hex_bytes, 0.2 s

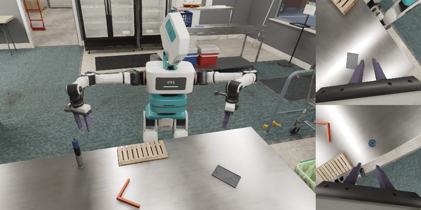R -408 801 952, 5 100 2, -91 4 40, 56. L 421 772 978, 0 100 1, 33 -1 95, 32. Base. Camera 1035, 2 55 83, 100 -3 0

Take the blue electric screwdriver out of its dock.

9CE83A7307D083E9498FE800800800800800800C08800800800
